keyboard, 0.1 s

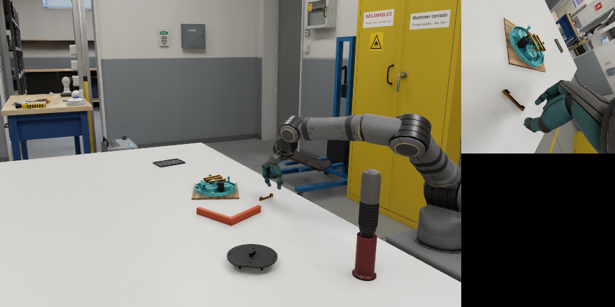R 135 408 1268, 18 98 6, -61 6 79, 18, tips 13 19 105, 13 64 106, 5 36 63. Base. Camera 448, 0 23 97, 100 1 0

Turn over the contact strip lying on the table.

> x3 thumb 0 -6 0 index 0 4 0
